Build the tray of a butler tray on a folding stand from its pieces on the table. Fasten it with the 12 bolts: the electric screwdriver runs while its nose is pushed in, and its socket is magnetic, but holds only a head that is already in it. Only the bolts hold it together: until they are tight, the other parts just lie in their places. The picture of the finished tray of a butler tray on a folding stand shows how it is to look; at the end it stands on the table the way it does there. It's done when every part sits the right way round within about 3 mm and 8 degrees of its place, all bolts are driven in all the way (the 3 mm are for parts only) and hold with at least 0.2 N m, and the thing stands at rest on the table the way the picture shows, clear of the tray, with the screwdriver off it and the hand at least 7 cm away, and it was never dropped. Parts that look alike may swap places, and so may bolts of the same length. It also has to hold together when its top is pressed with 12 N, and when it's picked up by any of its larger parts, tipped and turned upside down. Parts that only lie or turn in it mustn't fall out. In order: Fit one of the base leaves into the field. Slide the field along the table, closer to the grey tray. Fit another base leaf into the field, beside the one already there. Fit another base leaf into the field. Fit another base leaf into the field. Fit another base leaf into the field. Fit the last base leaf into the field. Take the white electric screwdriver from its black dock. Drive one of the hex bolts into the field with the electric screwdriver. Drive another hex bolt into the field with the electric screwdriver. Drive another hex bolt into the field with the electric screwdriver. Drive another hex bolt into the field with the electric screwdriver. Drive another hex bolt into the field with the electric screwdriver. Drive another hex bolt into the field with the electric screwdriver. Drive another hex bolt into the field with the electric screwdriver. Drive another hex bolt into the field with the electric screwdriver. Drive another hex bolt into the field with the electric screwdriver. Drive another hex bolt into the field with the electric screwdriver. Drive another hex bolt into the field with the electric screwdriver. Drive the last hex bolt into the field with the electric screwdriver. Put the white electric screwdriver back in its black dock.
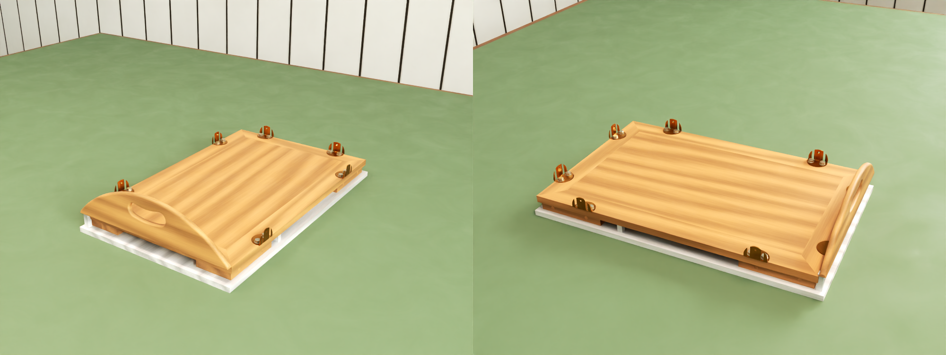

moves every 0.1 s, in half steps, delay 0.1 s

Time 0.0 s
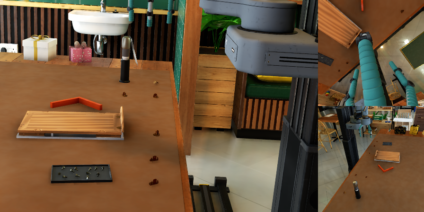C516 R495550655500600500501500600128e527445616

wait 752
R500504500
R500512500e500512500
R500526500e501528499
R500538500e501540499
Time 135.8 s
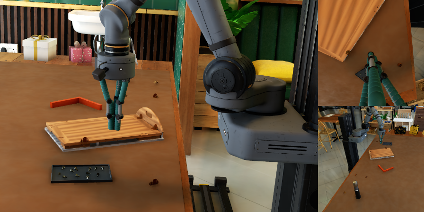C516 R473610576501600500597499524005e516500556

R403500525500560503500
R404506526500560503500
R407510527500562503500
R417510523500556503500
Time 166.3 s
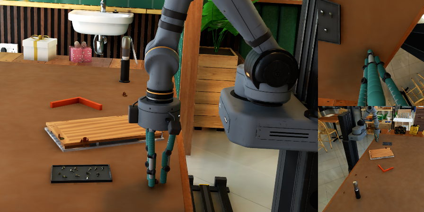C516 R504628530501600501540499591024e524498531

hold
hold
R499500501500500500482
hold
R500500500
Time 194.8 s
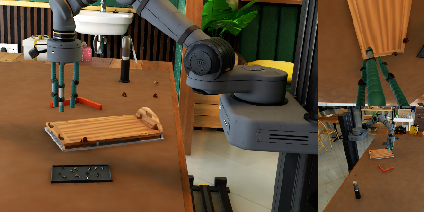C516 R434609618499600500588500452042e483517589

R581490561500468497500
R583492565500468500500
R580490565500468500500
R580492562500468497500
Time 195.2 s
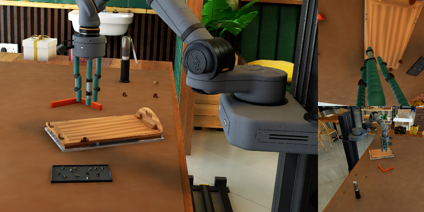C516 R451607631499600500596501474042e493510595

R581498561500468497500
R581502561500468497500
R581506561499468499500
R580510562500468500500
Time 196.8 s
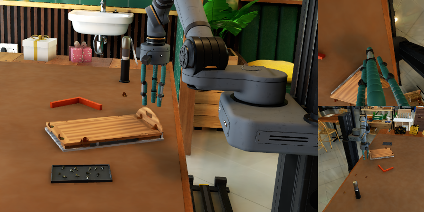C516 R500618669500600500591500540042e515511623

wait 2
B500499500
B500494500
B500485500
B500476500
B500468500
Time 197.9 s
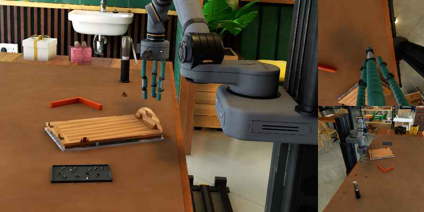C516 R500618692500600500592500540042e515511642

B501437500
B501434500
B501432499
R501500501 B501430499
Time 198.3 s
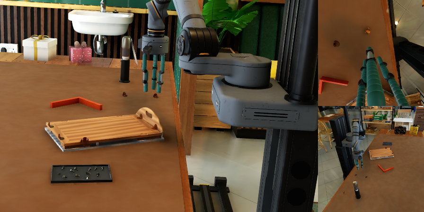C516 R500618720500600500592500540042e515511669

B500430500
B501431500
B501432500
B500435499
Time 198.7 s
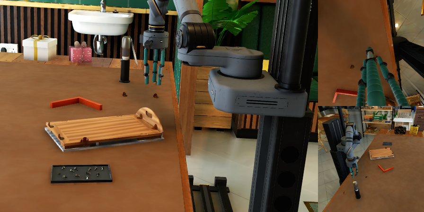C516 R501618750500600500592500540042e515511700

B501440499
B501445500
B501451500
B501457500
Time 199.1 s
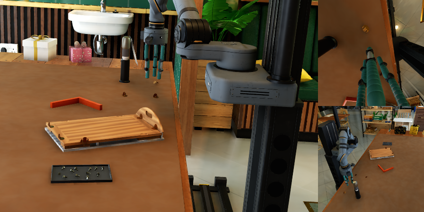C516 R501618776500600500592500540042e516511727

B500465500
B500473500
B500481500
B500489500
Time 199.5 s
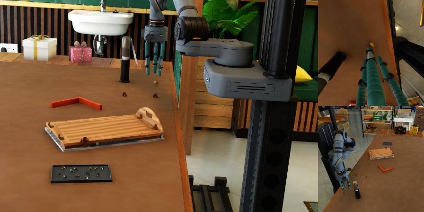C516 R501618791500600500592500540042e516511743

hold
hold
hold
hold
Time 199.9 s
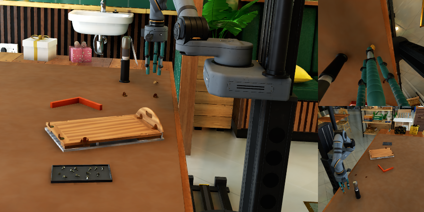C516 R501618792500600500592500540042e516511746

hold
hold
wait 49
R500502500
R503508503
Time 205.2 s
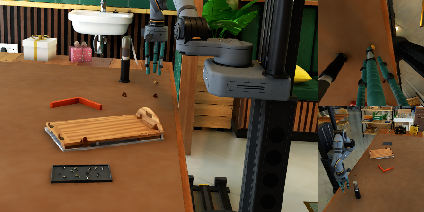C516 R501618792500600500592500540042e516511746

R503514506
R503522509500502500500
R501528507
R503530506
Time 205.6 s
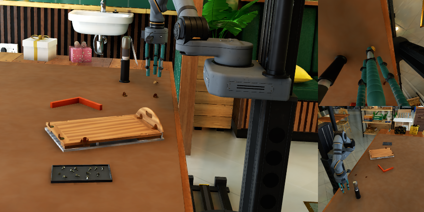C516 R501621793500600500592500539042e515513747

R503530503
R501524504
R499518501
R499510501
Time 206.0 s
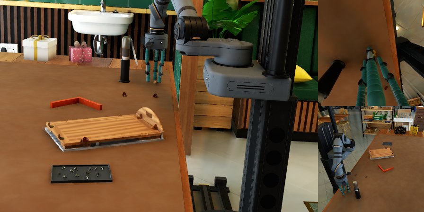C516 R502627794500600500592500539042e515516750

R499504501500502500500
hold
R500500500
R500500500500500500482
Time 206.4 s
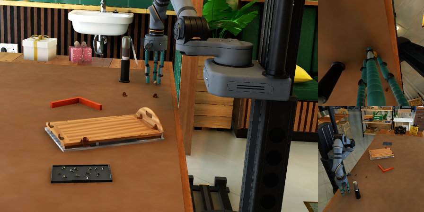C516 R501628794500600500592500538042e515517751

hold
R500500500
hold
hold
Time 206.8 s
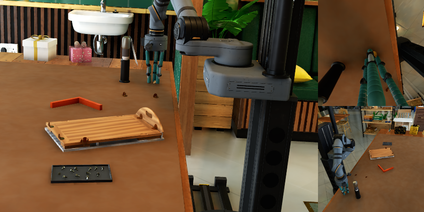C516 R501628794500600500592500538028e515517751

hold
hold
R500500500500500500506
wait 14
R500498500500500503500
R501494499497500508500
R501492499494500517500
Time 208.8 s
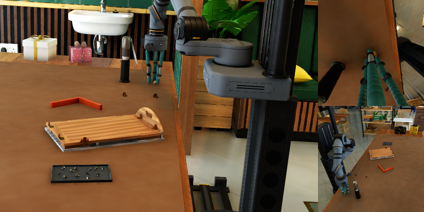C516 R501628794500600500592500538028e515517751

R501490499488500525500
R501490501486500529500
R503492503486500532500
R501496501486500535500
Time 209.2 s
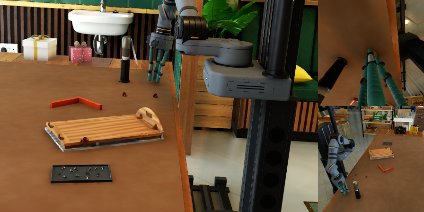C516 R502626794484598493591518538028e522516755

R501498501488500534500
R501498501488500534500
R501496501486500532500
R501498501486500529500
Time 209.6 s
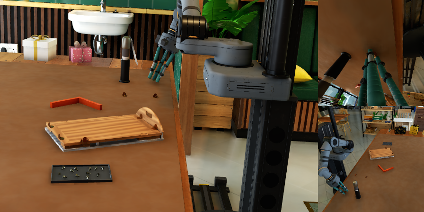C516 R502625794461590483583543535028e532519763

R501502501491500522500
R500506500495500513500
R500506497
R500504497
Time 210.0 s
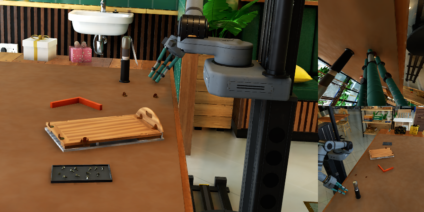C516 R502626795446581477575558531028e539524769

R504502502500500500500
R506502503
R507502504502500496500
R508504503505500490500
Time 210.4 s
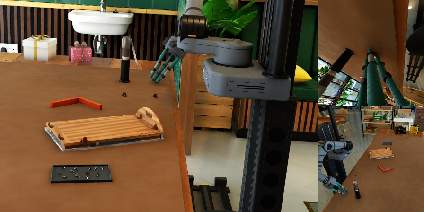C516 R503626795446581477574559531028e539525770

R507506502509500480500
R506508503511500473500
R504510502512500469500
R504510502512500466500
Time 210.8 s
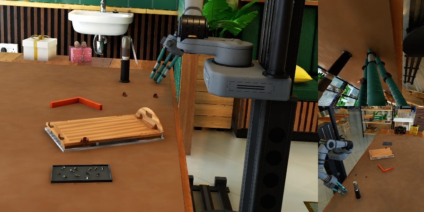C516 R504626795456588481581548534028e535522766

R501510499512500466500
R499510499514500468500
R499508499514500468500
R499508499512500469500
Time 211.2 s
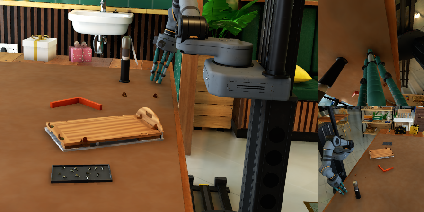C516 R504627795477597490590525537028e526517758

R499508499511498471500
R500506500511498476515
R499506501507500487514
hold
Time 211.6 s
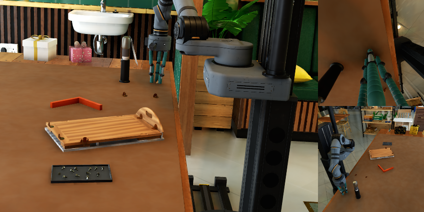C516 R504628795499600499592501539029e517516753

hold
hold
hold
hold
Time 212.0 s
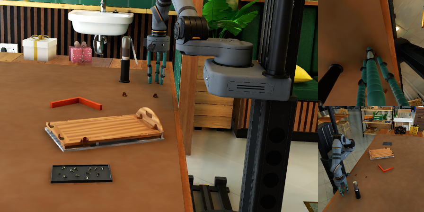C516 R504629795500600500592500539042e516517752

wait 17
R501500499
R503498500
R506498500
R510500502500502500500
R513500505
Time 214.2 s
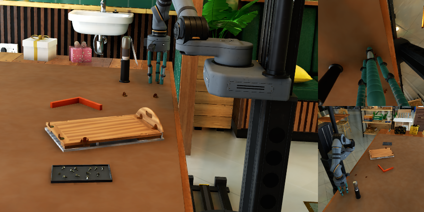C516 R504629795500600500592500539042e516516752

R514500506500502500500
R515500505500502500500
R511500503500502500500
R508500503
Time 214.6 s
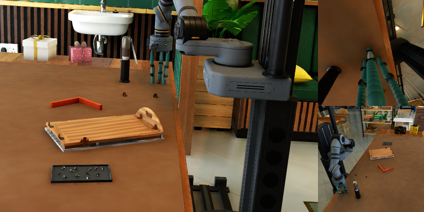C516 R508629796500600500593500537042e518516753

hold
R503500500
R501498499500500500465
hold
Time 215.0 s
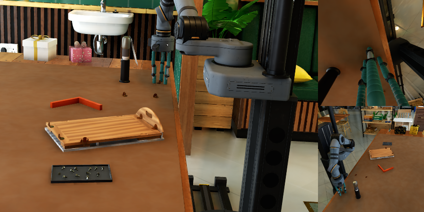C516 R509629797500600500593500537042e519516753

R500500500
hold
hold
hold
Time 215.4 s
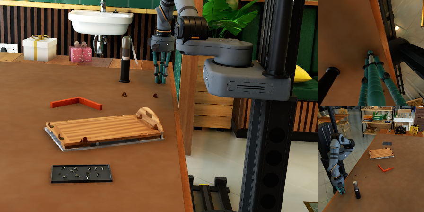C516 R509629797500600500593500537015e519516753

hold
hold
R500500500500500500497
hold
hold
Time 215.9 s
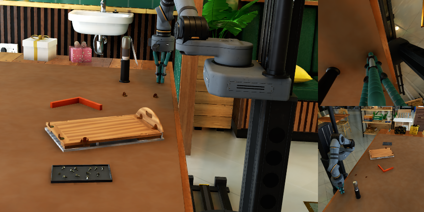C516 R509628797500600500593500537005e519516753

hold
hold
hold
hold
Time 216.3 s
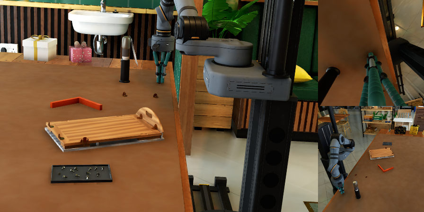C516 R509628797500600500593500537004e519516753

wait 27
R500496500
R501490501
R499480493500498500500
R496472481500494500500
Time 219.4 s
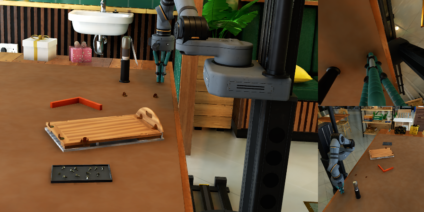C516 R509627797500600500593500537004e519515753

R490466460499488499500
R483464439499480499500
R478468419500474500500
R476474404500470500500
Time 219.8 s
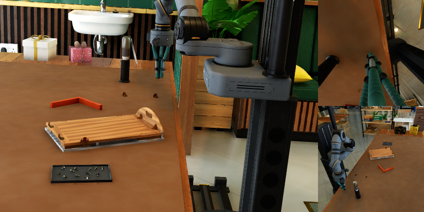C516 R507621789500600500589500545004e518509745

R475476400499468499500
R475478400499466499500
R475480400497466500500
R475480397497466500500
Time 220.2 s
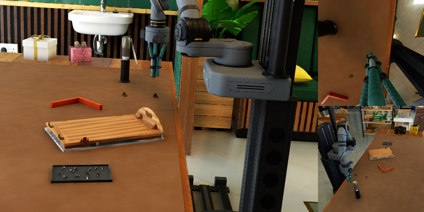C516 R501615768500600501576499565004e517501727

R475482397499468499500
R473484399499468499500
R472486397499466499500
R472488397497466500500
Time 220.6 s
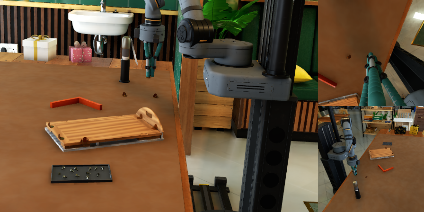C516 R496611746500600501557499582004e517495709

R475490397497466500500
R475494397499466499500
R475498397499468499500
R475502397497468500500e503502439
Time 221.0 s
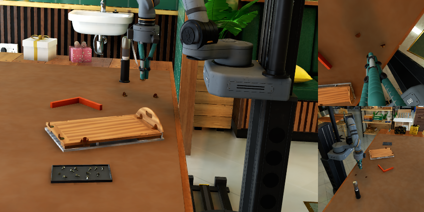C516 R490609723500600501534499594004e518492694

R476506399497466500500
R477508400499466501500
R475508400499466501500
R473504396499466499500
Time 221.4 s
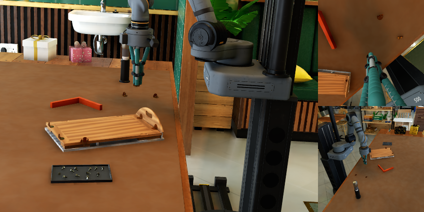C516 R485610701500600501510499600004e519492681

R473502393499466499500
R475504395499468501500
R476506399499468501500
R477504400499466501500
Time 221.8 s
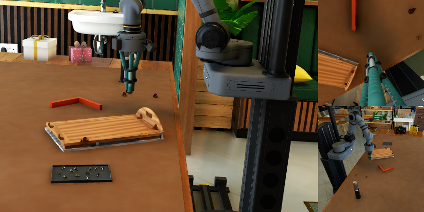C516 R479611678501600501484499599004e517493669

R477502406499468501500
R480500415497472500500
R485500434497478500500
R489500456499486501500
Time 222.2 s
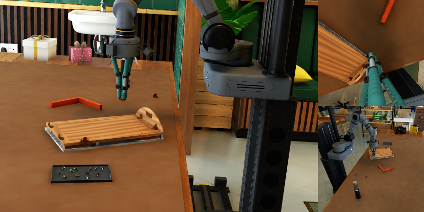C516 R475611658501600501462499592004e515495659

R492498477497494503500
hold
R500500500
hold
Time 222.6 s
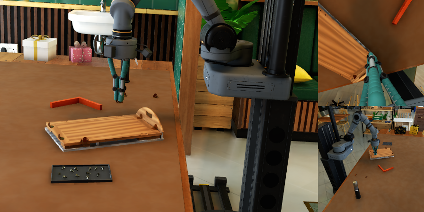C516 R473611652500600501456500590004e515496656

hold
hold
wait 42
R500504500
R500512500
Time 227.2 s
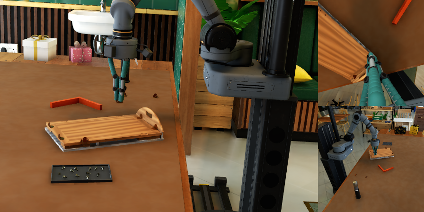C516 R473611652500600500456500590004e515496656

R500520500
R499528499500498500500
R497534500
R499536501
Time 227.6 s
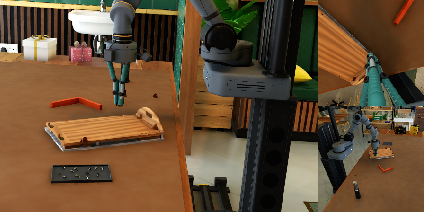C516 R473615652500600500455500590004e512498656

R499532501
R500522500
R500514500
R499506501
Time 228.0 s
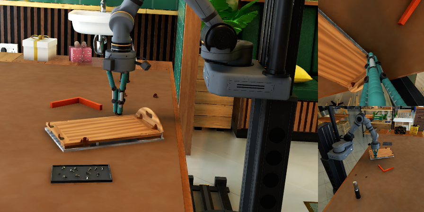C516 R473622652500600500455500589004e508501656

R500504503
hold
R500502500
R503502497
